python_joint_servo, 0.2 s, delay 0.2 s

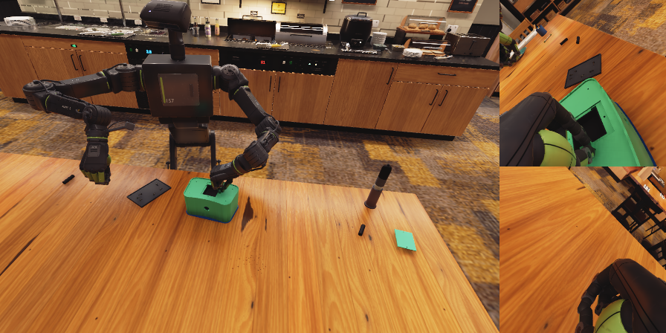R joints 90 56 -90 115 56 -73 66, 510 -219 161, 0 0 -100, 100 -3 0, 0, tips 15 44 104, 20 47 106, 6 44 68, -10 42 60, -22 40 54. L joints 59 30 -43 69 97 -99 -78, 505 158 108, -4 -10 -99, 34 94 -11, 0, tips 15 -41 123, 16 -54 124, 6 -45 63, -10 -43 56, -22 -41 51. Torso joints 365. Base. Camera 1233 146 748, -80 13 -59, 12 99 5
right.servo_j([1.563, 0.975, -1.577, 2.004, 0.977, -1.267, 1.159])
right.gripper.move(0.000)
right.move_thumb(0.015, 0.044, 0.104)
right.move_index(0.020, 0.047, 0.106)
right.move_middle(0.006, 0.044, 0.068)
right.move_ring(-0.010, 0.042, 0.060)
right.move_little(-0.022, 0.040, 0.054)
left.servo_j([1.028, 0.523, -0.755, 1.200, 1.691, -1.725, -1.361])
left.gripper.move(0.000)
left.move_thumb(0.015, -0.041, 0.123)
left.move_index(0.016, -0.054, 0.124)
left.move_middle(0.006, -0.045, 0.063)
left.move_ring(-0.010, -0.043, 0.056)
left.move_little(-0.022, -0.041, 0.051)
torso.move(0.365)
base.move(0.000, 0.000, 0.000)

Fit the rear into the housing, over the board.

right.servo_j([1.562, 0.975, -1.578, 2.004, 0.976, -1.266, 1.160])
right.move_thumb(0.017, 0.042, 0.106)
right.move_index(0.019, 0.051, 0.108)
right.move_middle(0.006, 0.044, 0.071)
right.move_ring(-0.010, 0.041, 0.063)
right.move_little(-0.021, 0.039, 0.057)
left.servo_j([0.987, 0.482, -0.655, 1.199, 1.612, -1.781, -1.358])
left.move_thumb(0.016, -0.048, 0.121)
left.move_index(0.017, -0.048, 0.122)
left.move_little(-0.021, -0.041, 0.051)
